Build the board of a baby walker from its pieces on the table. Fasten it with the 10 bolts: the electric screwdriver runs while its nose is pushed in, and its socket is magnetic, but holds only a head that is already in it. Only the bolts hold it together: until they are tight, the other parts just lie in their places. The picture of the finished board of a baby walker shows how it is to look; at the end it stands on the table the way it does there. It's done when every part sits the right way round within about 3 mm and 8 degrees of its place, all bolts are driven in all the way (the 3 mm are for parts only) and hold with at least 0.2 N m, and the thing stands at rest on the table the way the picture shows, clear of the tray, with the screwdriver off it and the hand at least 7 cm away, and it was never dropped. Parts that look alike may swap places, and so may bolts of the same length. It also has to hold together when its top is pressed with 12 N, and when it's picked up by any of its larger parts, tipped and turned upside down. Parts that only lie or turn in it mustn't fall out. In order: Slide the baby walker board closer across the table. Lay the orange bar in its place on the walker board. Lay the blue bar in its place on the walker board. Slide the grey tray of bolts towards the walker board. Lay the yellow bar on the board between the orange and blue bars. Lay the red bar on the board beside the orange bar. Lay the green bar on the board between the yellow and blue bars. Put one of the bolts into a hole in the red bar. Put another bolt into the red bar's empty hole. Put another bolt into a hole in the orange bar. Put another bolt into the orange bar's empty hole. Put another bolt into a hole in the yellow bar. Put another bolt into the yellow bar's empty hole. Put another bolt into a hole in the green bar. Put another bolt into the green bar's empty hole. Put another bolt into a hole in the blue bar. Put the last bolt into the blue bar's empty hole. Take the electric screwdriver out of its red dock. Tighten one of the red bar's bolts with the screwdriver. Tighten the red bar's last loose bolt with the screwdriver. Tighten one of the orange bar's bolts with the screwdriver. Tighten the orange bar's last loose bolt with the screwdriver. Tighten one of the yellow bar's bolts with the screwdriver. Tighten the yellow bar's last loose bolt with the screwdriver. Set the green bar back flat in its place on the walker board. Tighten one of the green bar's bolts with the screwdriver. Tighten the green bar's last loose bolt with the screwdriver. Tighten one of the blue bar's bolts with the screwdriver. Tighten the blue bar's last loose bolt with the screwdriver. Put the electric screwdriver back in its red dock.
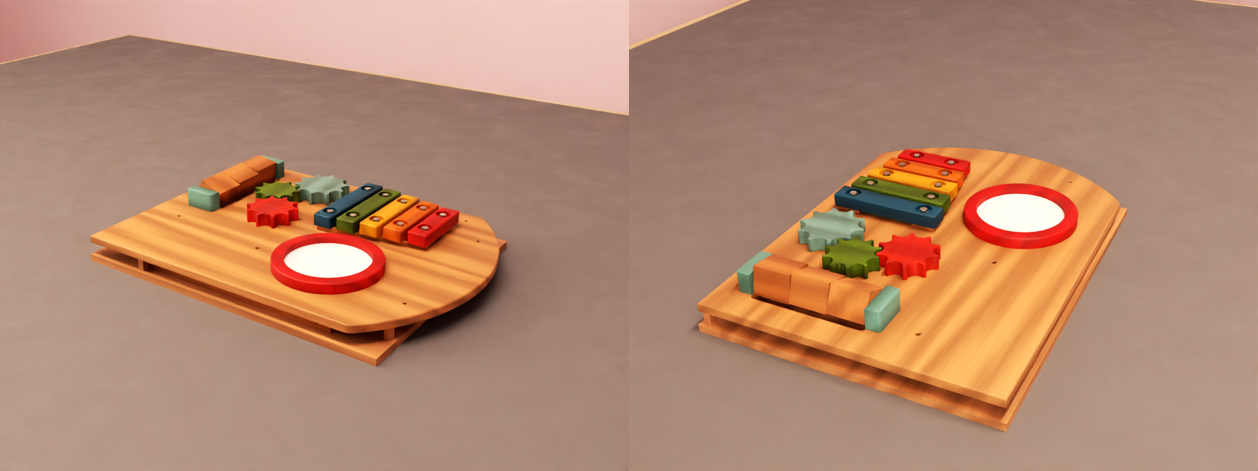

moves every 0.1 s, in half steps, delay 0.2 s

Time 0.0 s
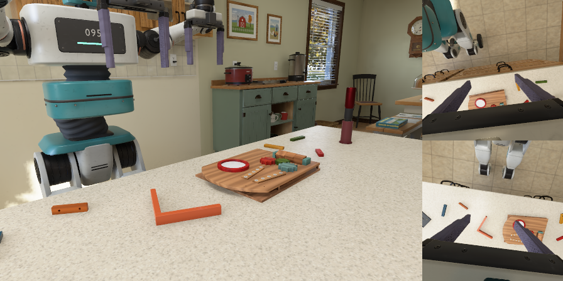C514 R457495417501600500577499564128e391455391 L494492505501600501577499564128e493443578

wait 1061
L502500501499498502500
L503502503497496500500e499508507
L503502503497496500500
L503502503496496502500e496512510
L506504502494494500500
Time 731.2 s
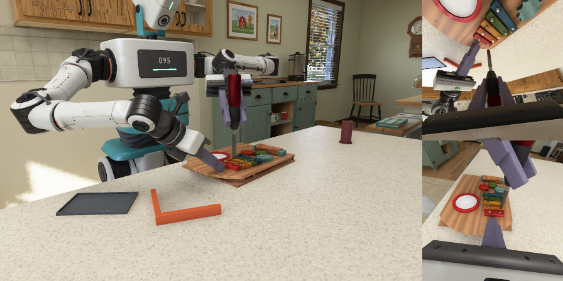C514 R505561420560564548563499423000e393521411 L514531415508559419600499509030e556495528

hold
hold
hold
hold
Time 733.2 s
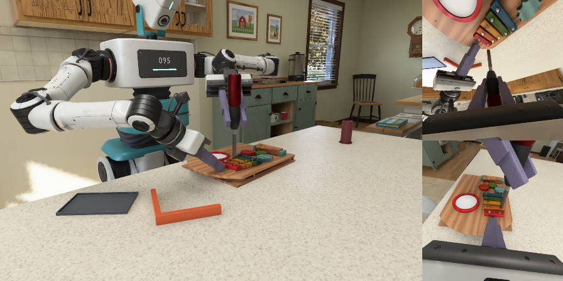C514 R505561420560564548563499423000e393521411 L514531415508559419600499510030e556495528

hold
hold
hold
hold
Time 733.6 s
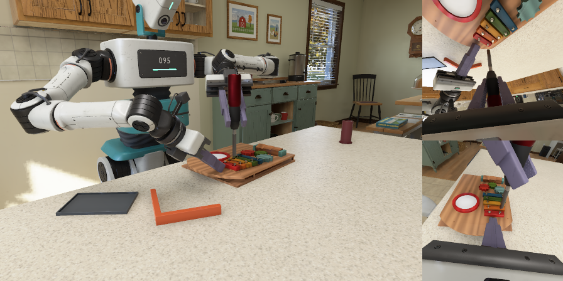C514 R505561420560564548563499423000e393521411 L514531415508559419600499510030e556495528

hold
hold
hold
hold
hold
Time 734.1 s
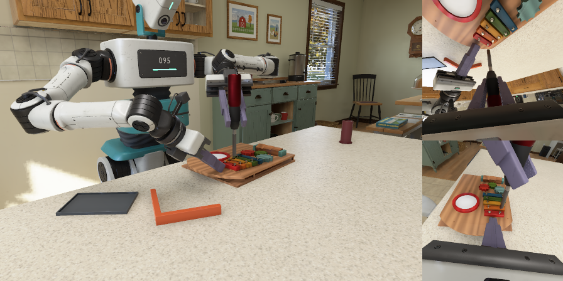C514 R505561420560564548563499423000e393521411 L514531415508559419600499510030e556495528

hold
hold
hold
hold
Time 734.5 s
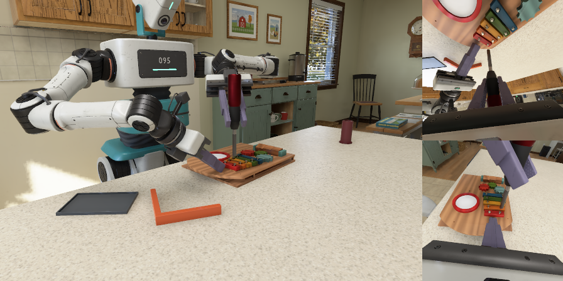C514 R505561420560564548563499423000e393521411 L514531415508559419600499510030e556495528

hold
hold
hold
hold
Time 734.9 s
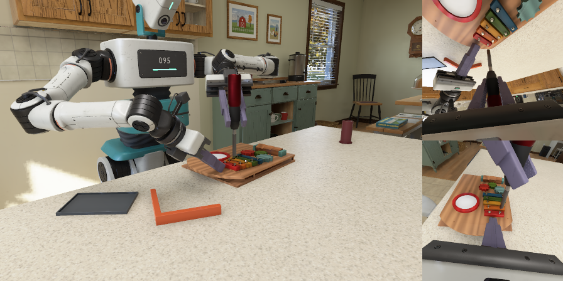C514 R505561420560564548563499423000e393521411 L514531415508559419600499510030e556495528

hold
hold
hold
hold
